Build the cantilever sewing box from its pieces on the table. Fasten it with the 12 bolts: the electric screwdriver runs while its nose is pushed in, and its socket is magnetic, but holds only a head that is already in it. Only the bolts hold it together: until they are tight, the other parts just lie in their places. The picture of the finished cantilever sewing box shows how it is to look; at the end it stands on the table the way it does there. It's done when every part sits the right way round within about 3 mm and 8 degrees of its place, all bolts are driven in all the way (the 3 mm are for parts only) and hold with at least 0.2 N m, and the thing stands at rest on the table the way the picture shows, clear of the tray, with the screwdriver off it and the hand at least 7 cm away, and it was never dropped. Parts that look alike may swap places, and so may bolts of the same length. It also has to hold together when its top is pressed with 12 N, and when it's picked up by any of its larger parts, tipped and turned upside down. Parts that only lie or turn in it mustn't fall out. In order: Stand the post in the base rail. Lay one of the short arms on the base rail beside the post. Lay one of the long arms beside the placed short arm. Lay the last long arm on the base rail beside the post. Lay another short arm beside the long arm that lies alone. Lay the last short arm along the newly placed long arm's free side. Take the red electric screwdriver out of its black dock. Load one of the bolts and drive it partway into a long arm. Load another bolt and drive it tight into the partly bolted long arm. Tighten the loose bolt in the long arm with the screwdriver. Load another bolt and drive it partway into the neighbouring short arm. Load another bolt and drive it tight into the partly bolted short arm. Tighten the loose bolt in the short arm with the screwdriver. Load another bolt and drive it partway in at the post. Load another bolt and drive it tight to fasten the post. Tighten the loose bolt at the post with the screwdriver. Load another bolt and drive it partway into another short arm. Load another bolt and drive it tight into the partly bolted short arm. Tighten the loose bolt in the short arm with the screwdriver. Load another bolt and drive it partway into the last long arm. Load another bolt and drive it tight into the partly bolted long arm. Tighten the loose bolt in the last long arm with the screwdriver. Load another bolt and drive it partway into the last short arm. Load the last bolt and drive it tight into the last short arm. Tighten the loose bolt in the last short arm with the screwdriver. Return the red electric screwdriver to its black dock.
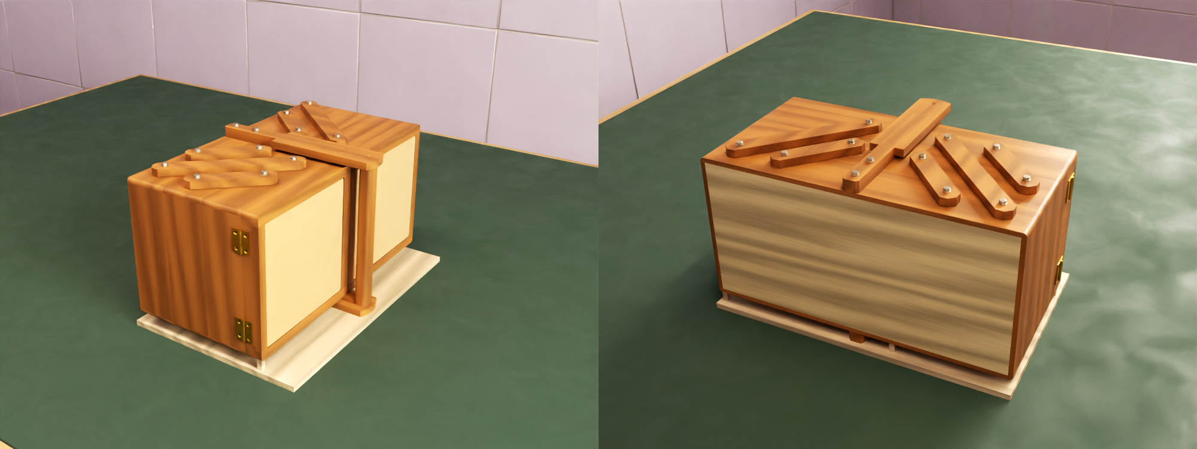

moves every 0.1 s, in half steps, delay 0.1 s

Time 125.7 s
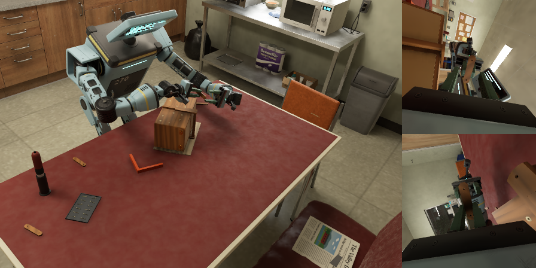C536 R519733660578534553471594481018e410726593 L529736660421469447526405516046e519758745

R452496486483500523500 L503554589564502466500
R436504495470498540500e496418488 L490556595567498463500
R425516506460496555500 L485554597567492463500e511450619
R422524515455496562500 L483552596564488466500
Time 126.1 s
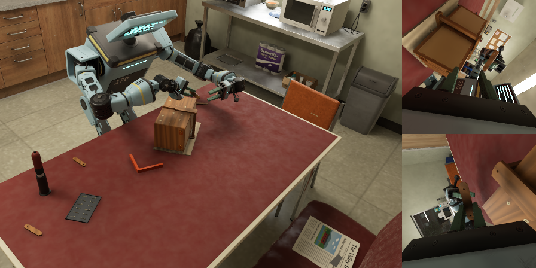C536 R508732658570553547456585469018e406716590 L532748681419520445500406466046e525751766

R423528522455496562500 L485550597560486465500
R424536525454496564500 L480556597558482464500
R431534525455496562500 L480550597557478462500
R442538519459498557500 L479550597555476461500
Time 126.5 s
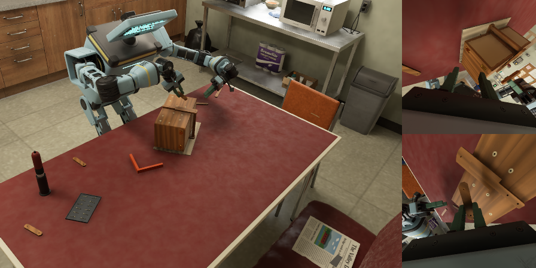C536 R492739662535590524427543446018e415697597 L528760702436563456485434426046e523738791

R455540513466498551500 L478554599554472458500
R474536507480498531500e538490542 L477560596551470455500
R490528503493498512500 L479562588547468454500
R496514499 L484566571541468454500
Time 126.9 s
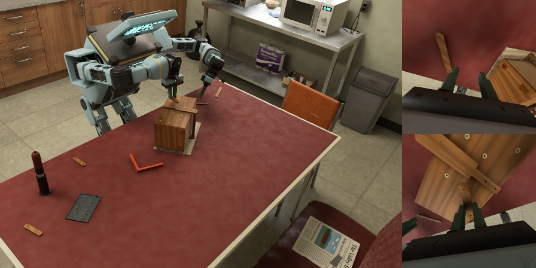C536 R482746665503600502420503439018e427691609 L524771721464590476488469406046e517722809

R500504500500500500500 L492566548533472459500
L497556525521482474500
L501540509509492488500
L502520501
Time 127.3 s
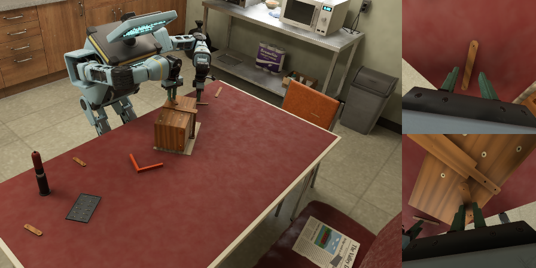C536 R482749665500600500421500439018e428692609 L521786735499600500505500400046e515721811

hold
L500500500
hold
hold
hold
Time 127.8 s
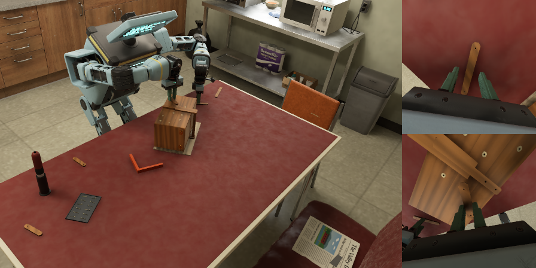C536 R482749665500600500421500439018e428692609 L521789735500600500506500400046e515722811

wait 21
R500502500
R500506500
R503508499
R503508499499500502500
R503508499
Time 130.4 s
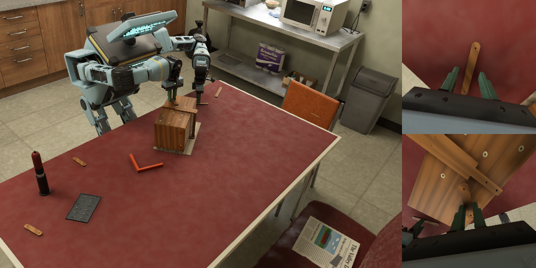C536 R482750665500600500421500439018e428692609 L521789735500600500506500400046e515722811

R502508501
R502508501
R500510500
R500512500
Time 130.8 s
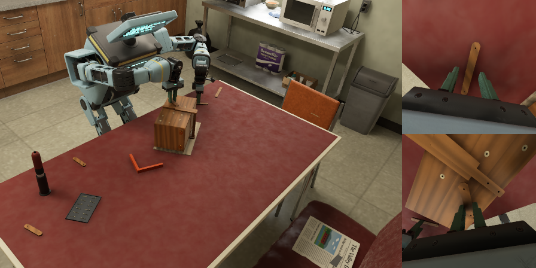C536 R482752665499600500421499439018e428693610 L521789735500600500506500400046e515722811

R500500500
hold
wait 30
R500500500500500500515
R500500500500500500505
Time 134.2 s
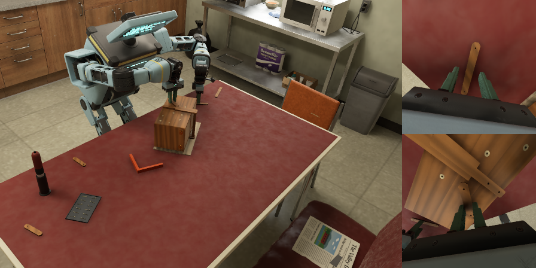C536 R482752665499600500421499439018e429694610 L521789735500600500506500400046e515722811

hold
hold
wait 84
L500500500500500500489
L503504499
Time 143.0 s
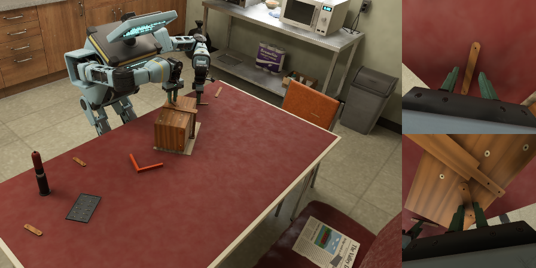C536 R482752665499600500421499439023e429694610 L521789735500600500506500400046e515722811

L504508500
L506508500
L506508500
L506510500
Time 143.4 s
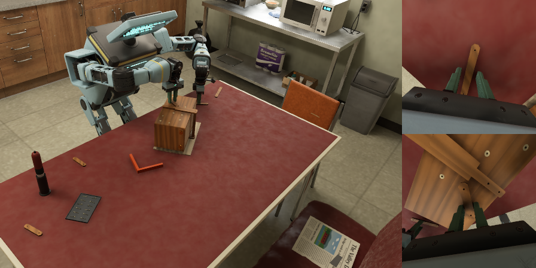C536 R482752665499600500421499439023e429694610 L522790735500600500506500400035e515723811

L504508500500498500500
L504508500
L505508498
L504510500
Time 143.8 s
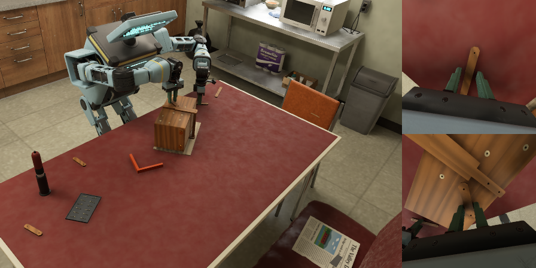C536 R482752665499600500421499439023e429694610 L523792735500600500507500400035e515724810

L502512501
L500512500
L499510497
L499510497
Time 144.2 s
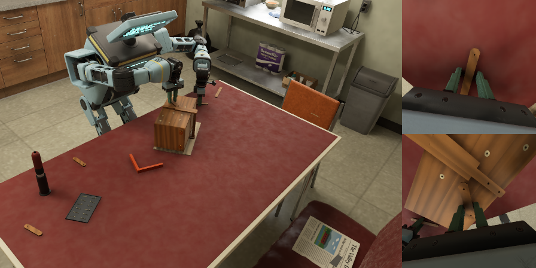C536 R482752665499600500421499439023e429694610 L523795735500600500507500400035e515725810

L500500500
hold
hold
hold
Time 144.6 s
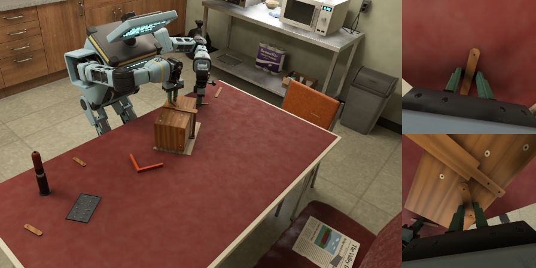C536 R482752665499600500421499439023e429694610 L523795734500600500507500400035e515726810

hold
hold
L500500500500500500465
hold
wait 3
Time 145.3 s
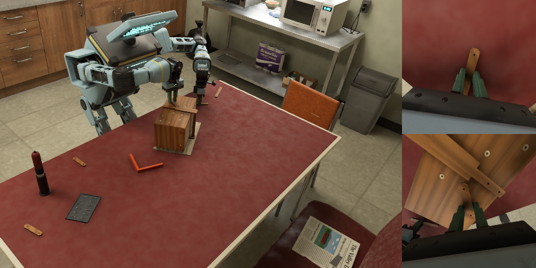C536 R482752665499600500421499439023e429694610 L523795734500600500507500400018e515726810

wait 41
R500498500 L500498500
R500488500 L500486500
R499472497 L500470500
R491456484499500497500 L500452496500504500500
R481446465497500497500 L497436490500510500500
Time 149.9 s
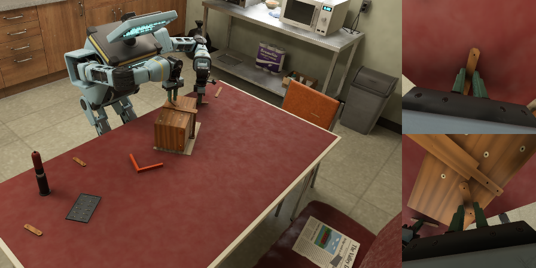C536 R482750665499600500421499439023e428692610 L523793734501600500507500400018e515724810

R467452445495500496500 L491420478501514503500
R455468427495500496500e434478449 L481412465501518503500
R446482416496500494500 L475416452500522500500
R444492410496500494500 L474422443500524500500
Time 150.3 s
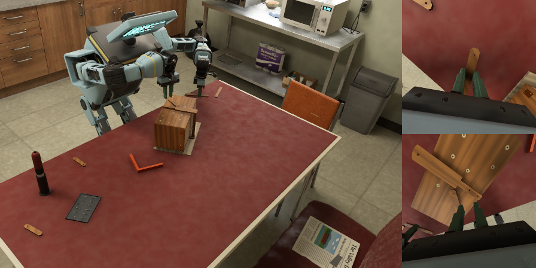C536 R476739653503600497421500439023e418687602 L521775730500600500497500400018e518725807

R444498415495500496500 L473426434502524501500e547526404
R446498417495500496500 L474428428502524501500e550496395
R447500414495500496500 L474432426500526500500e547472398
R447502409495500496500e408512465 L473434424500526500500e539456402
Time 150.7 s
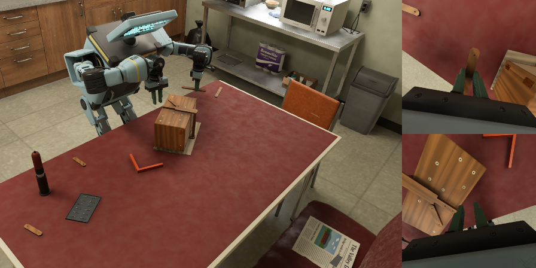C536 R463738634507600494421502439023e399688590 L516758716500600500479500402018e527729788

R448502412495500496500 L471438423500526500500e530444404
R449504414495500496500 L470446420500528500500e521434410
R446510416495500496500 L469454418499528502500e514432411
R446508416495500496500e408524489 L467456413499528502500e505426412
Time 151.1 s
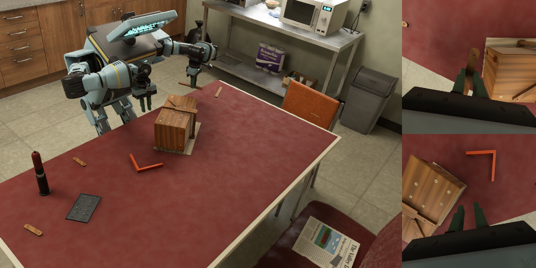C536 R452739615511599490421502439023e378692583 L510745699500600501459501409018e534718766

R443510412495500496500 L461462411498530499500e495424412
R443512412496500494500e408524501 L459468410498532499500e487426416
R446514417496500494500 L461492411499534502500e483456415
R448510423495500496500 L465510412499536502500
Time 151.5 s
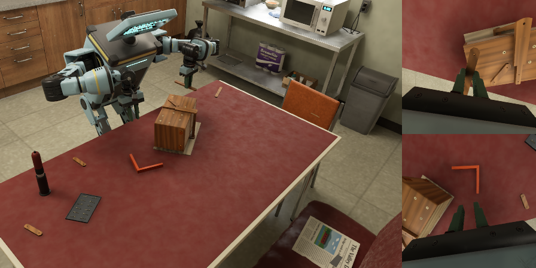C536 R440741596515598487421504439023e358697582 L502736680500600501439501421018e534701747

R463498439495500496500 L474532428498532499500
R475504459497500497500 L483562453498526499500
R489502479497500497500 L493560478498516499500
L498542495
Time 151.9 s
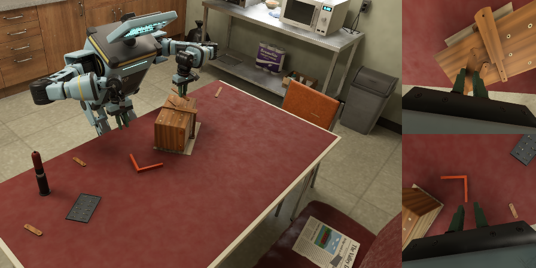C536 R431742582518597485421505438023e345702584 L495744664500600501422501437018e530703731

R500500500 L499522502
hold
hold
hold
hold
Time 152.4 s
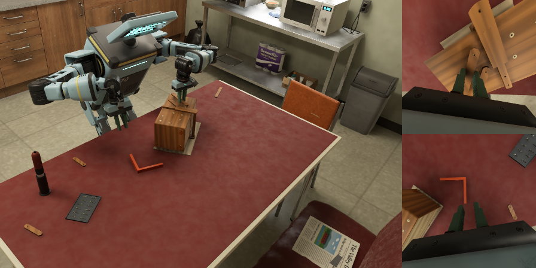C536 R430742581518597484421505438023e344702584 L495749664500600501421501439018e530707731

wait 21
L499502502500502500500
L497506503
L495508502
L496508500
L497508501
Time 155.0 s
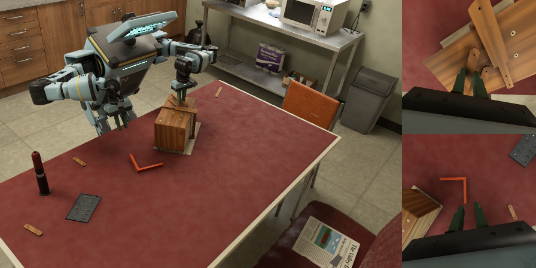C536 R430742581518597484421504438023e344702584 L495750664500600500420501440018e531707731

L497508501
L499508502
L500510500
L498510499
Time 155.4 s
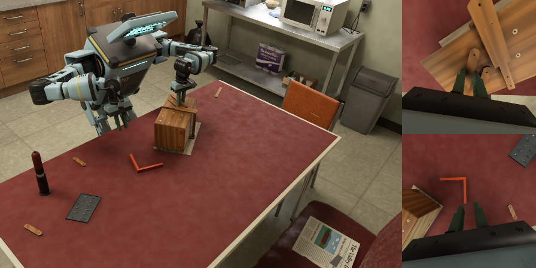C536 R430742581518597484421504438023e344702584 L494752664500600501420501440018e531708731

L500500500
hold
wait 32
L500500500500500500515
L500500500500502500505
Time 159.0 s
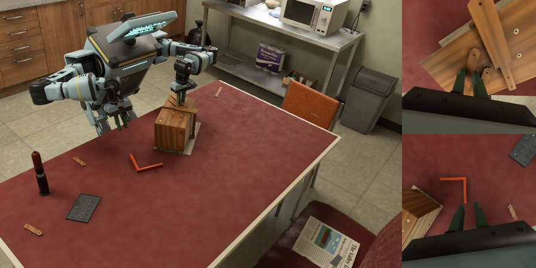C536 R430742581518597484421504438023e344702584 L494752664500600501420501440018e531708731

hold
hold
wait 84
L498492499
L500478500500500500523
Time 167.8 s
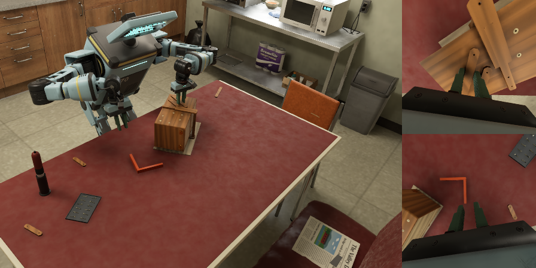C536 R430742581518597484421504438023e344702584 L494752664500600501420501440023e531708731

L505466510500504500500
L513458528500512500500
L528464549500518500500
L544482570500522500500
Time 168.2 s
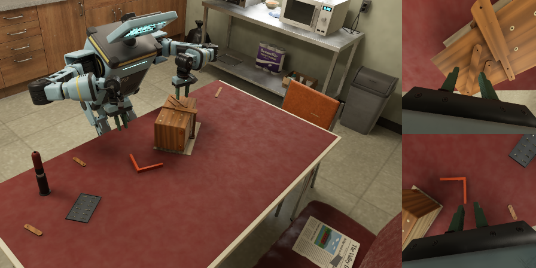C536 R430742581518597484421505438023e344702584 L496744668500600500416501446046e531705734

L551500581500522500500
L551508586502520501500
L547512584502520501500e506510603
L545516583500520500500
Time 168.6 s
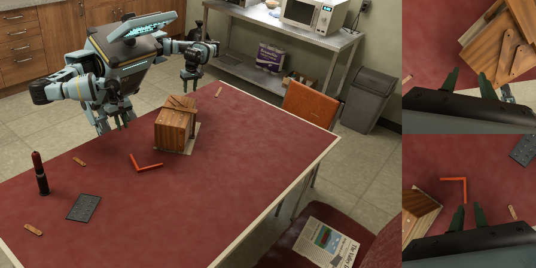C536 R430742581518597484421505438023e344702584 L507744686500600500409500460046e535707753

L547518586500518500500
L552520590502518501500
L550522587502516501500
L547526586500516500500
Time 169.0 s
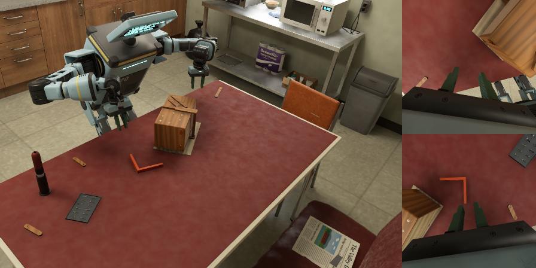C536 R430742581518597484421505438023e344702584 L516748703500600500404500472046e533710776

L543528585500518500500
L542528582501518498500
L544528583501516498500
L545528583500516500500
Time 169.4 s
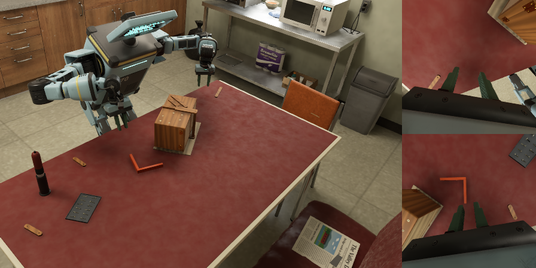C536 R430742581518597484421505438023e344702584 L527755724500600500401500486046e525712798

L547530586502518501500
L546532582500518500500
L547538580500516500500
L548544582501516498500e455500545
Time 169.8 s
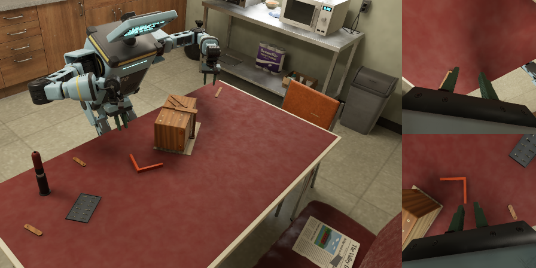C536 R430742581518597484421505438023e344702584 L536761740499600500400499498046e514711814

L545546583501518498500
L542542580500518500500
L541544578500520500500
L540552575501520498500e476500519
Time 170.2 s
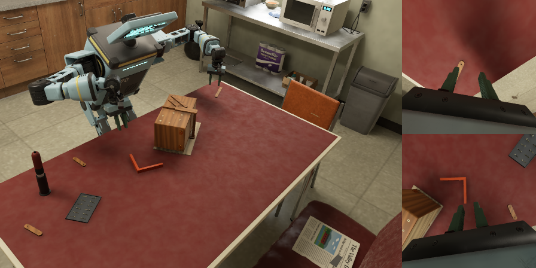C536 R430742581518597484421505438023e344703584 L547772760499600500401499512046e504710822

L537556565501520498500
L531560554500520500500
L519552535500514500500
L507538515
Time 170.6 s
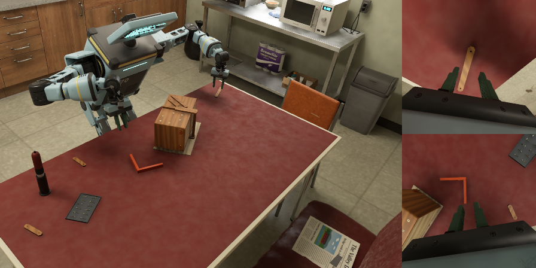C536 R430742581518597484421505438023e344703584 L554784774499600500404499527046e501710825

L501522503501502498500
L500510500
hold
hold
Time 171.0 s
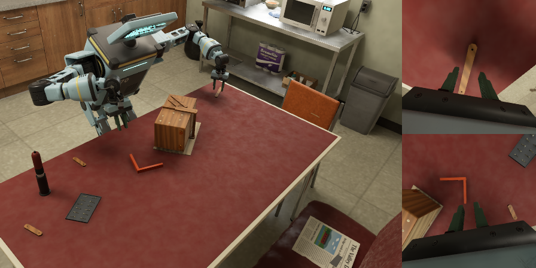C536 R430742581518597484421504439023e344703584 L555788775500600501404500529046e501710825

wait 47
L502500501500500500489
L502500505
L503502510
L503504510
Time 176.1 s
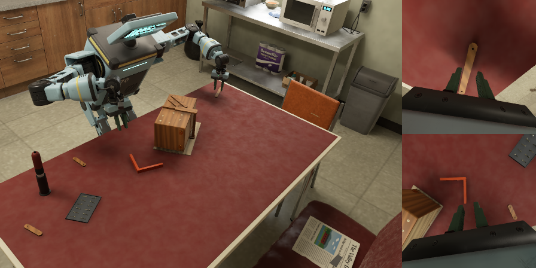C536 R430742581518597484421504438023e344703584 L555788775500600501404500529035e501710825

L503504510
L503504510
L505506508
L505506508
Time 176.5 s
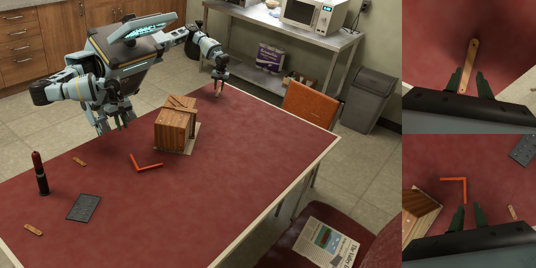C536 R430742581518597484421504438023e344703584 L556789777500600501404500529035e501710825

L505504508
L505504510
L503504510
L503504510500502500500
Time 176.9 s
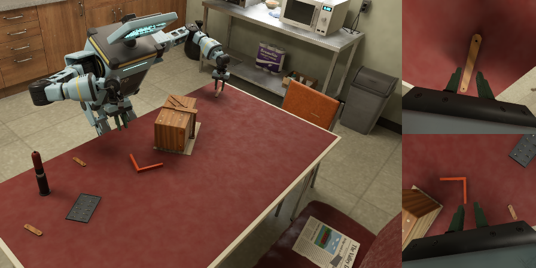C536 R430742581518597484421504438023e344703584 L557790779500600501404500529035e501710825

L505504510
L505504510
L505506508
L505506508
